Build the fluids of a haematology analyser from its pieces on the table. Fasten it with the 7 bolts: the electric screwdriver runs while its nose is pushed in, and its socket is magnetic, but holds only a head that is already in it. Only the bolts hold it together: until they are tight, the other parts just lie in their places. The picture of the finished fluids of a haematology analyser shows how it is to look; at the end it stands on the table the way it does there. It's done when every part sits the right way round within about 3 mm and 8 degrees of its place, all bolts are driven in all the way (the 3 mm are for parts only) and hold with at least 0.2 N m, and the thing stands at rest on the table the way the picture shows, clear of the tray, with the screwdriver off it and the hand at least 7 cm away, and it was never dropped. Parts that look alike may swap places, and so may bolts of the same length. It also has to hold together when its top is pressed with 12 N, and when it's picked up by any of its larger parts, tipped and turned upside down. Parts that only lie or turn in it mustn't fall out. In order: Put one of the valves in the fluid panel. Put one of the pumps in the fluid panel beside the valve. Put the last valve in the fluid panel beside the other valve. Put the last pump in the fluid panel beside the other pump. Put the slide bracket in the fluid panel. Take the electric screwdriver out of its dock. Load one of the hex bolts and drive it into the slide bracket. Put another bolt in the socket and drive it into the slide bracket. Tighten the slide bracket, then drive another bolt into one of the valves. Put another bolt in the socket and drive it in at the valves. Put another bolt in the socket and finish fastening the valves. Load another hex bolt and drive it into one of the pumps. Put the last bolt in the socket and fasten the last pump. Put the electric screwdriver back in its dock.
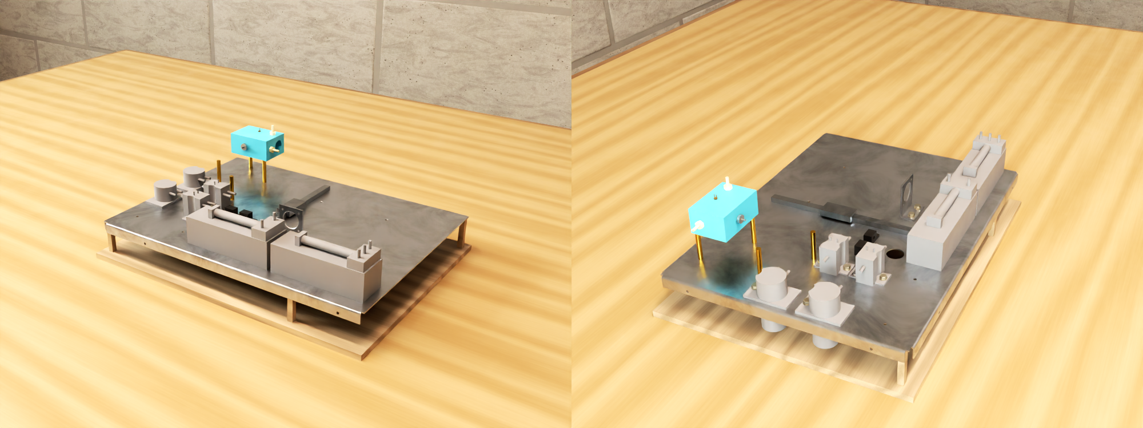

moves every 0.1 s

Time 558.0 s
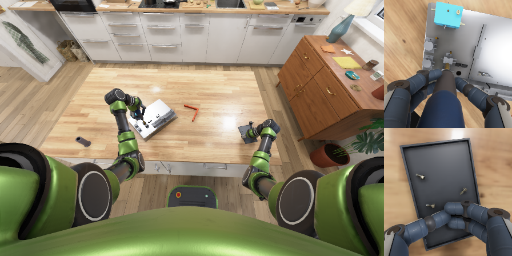C560 R607717354516596524598481510000t500495628i512504629m488506630e572650268 L413678376497600499566503575018t500517644i512482646m488480646e432645285

R500489499i500497499 L500505499
R500485498
R500482498 L500504499
R500479496 L500504499
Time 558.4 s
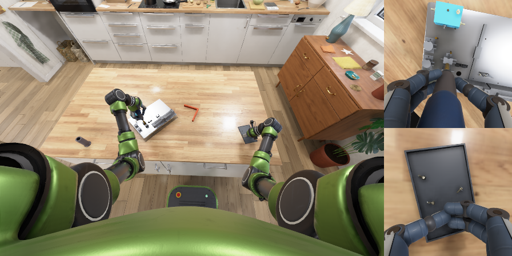C560 R607712354516596524598481510000t500495628i512503630m488506630e572650268 L413678377497600499566503575018t500517644i512482646m488480646e432645286

R500476496500501500500m500495498
R500475495 L500505499t500473487
R500475495
R500480495 L500505498
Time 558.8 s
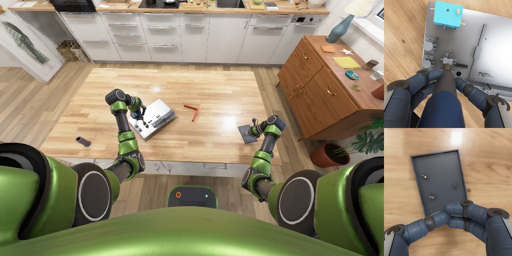C560 R607704353516596524598481509000t500495629i512503630m488505631e571651267 L413679377497600499566503575018t500517644i512482646m488480646e432645286

R500484496t500505497
R500490498 L500505498
hold
L500506499
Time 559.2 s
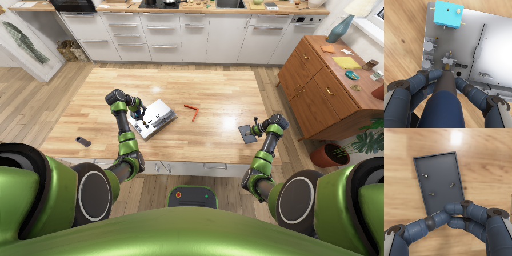C560 R608703354516596524598481509000t500495629i512503630m488505631e571653269 L413682380497600499566503575018t500517644i512482646m488480646e432648288

R500499499
hold
L499506498
hold
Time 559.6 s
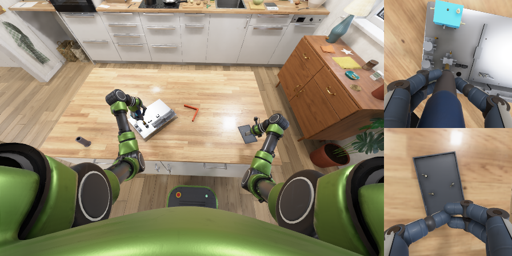C560 R608703354516596524598481509000t500495629i512503630m488505631e571653269 L413682380497600499566503575018t500517644i512482646m488480646e432648289

L500507498
hold
L500507498
L500508498
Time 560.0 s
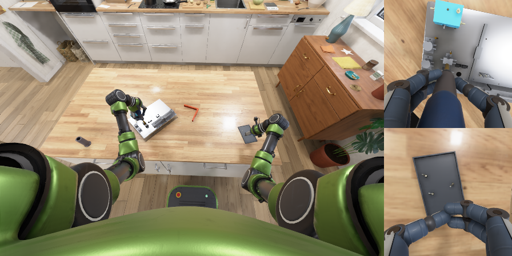C560 R608703354516596524598481509000t500495629i512503630m488505631e571653269 L413682380497600499566503575018t500517644i512482646m488480646e432648289

L499508498500500499500
hold
L499508499
L500509499
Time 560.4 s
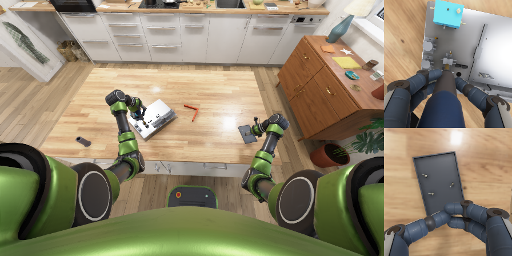C560 R608703354516596524598481509000t500495629i512503630m488505631e571653269 L413682380497600499566503575018t500517644i512482646m488480646e431648289

hold
L500509498
hold
L500509498
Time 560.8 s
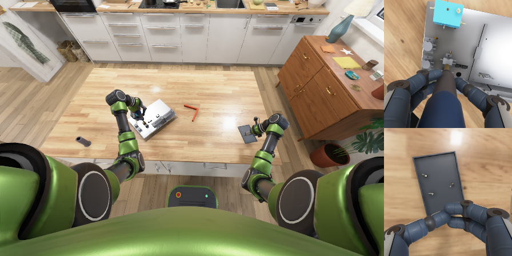C560 R608703355516596524598481509000t500495629i512503630m488505631e571653269 L413683380497600499566503575018t500517644i512482646m488480646e431648289

Lt500471485m500526490
hold
hold
hold
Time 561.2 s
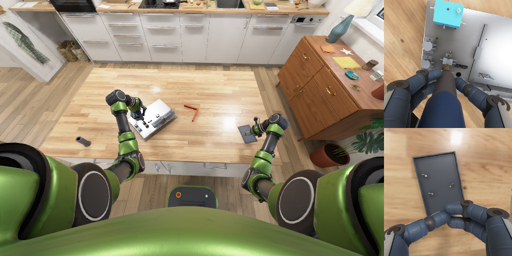C560 R608703355516596524598481509000t500495629i512503630m488505631e571653269 L413683380497600499565503576019t500517644i512482646m488480646e431648289

Lt500471484
L500504498
L500497498
L500492498
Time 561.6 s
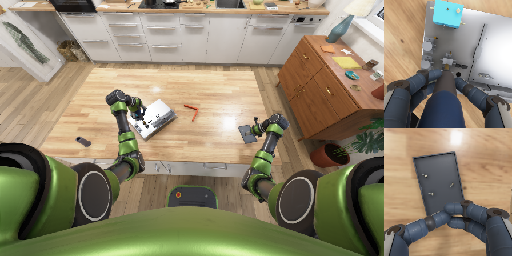C560 R608703355516596524598481509000t500495629i512503630m488505631e571653269 L413682380497600499566503575019t500516644i512482646m488479646e431648289

L500488498
L500489498
L500488498
L501490498m500527489
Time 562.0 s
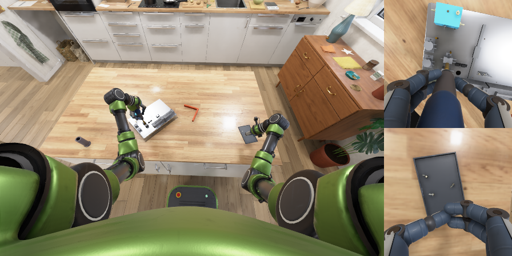C560 R608700351516596524598481509000t500495629i512503630m488505631e572651265 L414676376497600499565503576019t500516644i512482646m488479647e432645285

hold
hold
hold
hold
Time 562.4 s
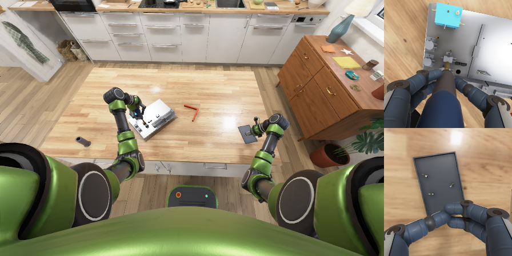C560 R608700351516596524598481509000t500495629i512503630m488505631e571651266 L414676376497600499565503576019t500516644i512482646m488479647e432645286

hold
hold
hold
hold
hold
Lt500471485
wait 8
Rm500496498
hold
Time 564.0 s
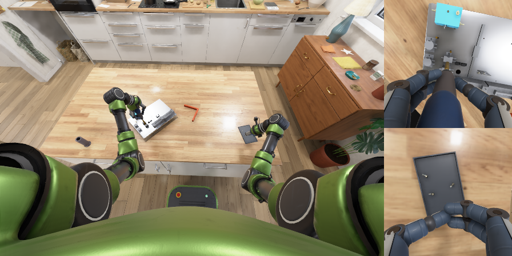C560 R608700351516596524598481509000t500495629i512503630m488505631e571651266 L414676376497600499565503576019t500516644i512482646m488479647e432645286

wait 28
Lm500527488
hold
hold
hold
hold
hold
hold
hold
hold
hold
hold
hold
hold
hold
Lt500472485
hold
hold
hold
hold
hold
hold
hold
hold
hold
hold
hold
hold
hold
hold
hold
hold
hold
hold
hold
hold
R499499500501499500500 L500497499
R493499500504496499500 L500491499
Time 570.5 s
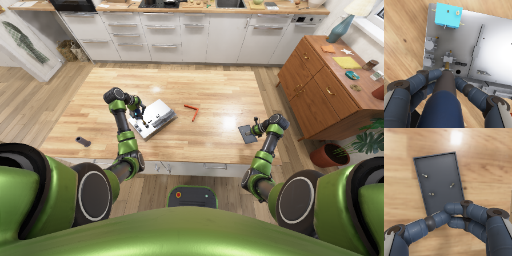C560 R608700351516596524598481509000t500495629i512503630m488505631e571651266 L414676376497600499565503576019t500517644i512482646m488479647e432645286

R487499501507493497500 L500484499
R481498501510490495500 L500477499
R477498502512488494500 L502472498
R471498503515485493500 L510466498500503498500
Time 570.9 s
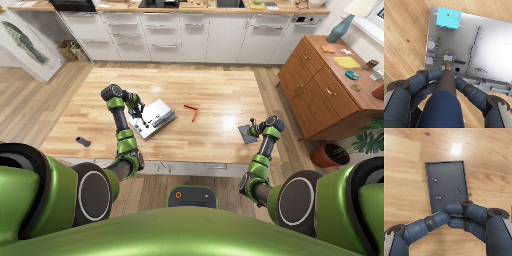C560 R602699352518592535595475517000t500495629i512503630m488505631e567653260 L414669376497600499565503576019t500517644i512482646m488479647e431644287

R467498504518482491500 L522463497500506496500
R464499505520479490500 L538468497500509494500
R462498506521478490500 L552477496500511492500
R461499506522478490500m500495498 L560487494500512491500
